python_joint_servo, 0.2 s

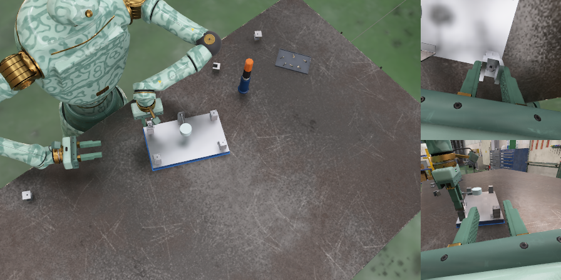R joints -17 55 -4 131 144 -28 84, 381 -171 172, 51 86 -3, 85 -50 17, 40. L joints 94 25 -101 122 102 -97 -77, 379 58 96, 8 -2 -100, -44 -90 -1, 31. Torso joints 273. Base. Camera 1123 -408 1795, -29 32 -90, 66 75 6
right.servo_j([-0.299, 0.960, -0.075, 2.280, 2.506, -0.495, 1.460])
right.gripper.move(0.040)
left.servo_j([1.636, 0.440, -1.765, 2.135, 1.782, -1.695, -1.351])
left.gripper.move(0.031)
torso.move(0.273)
base.move(0.000, 0.000, 0.000)

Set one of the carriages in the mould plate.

right.servo_j([-0.299, 0.958, -0.075, 2.279, 2.507, -0.497, 1.459])
left.servo_j([1.624, 0.437, -1.769, 2.129, 1.764, -1.690, -1.353])
left.gripper.move(0.001)
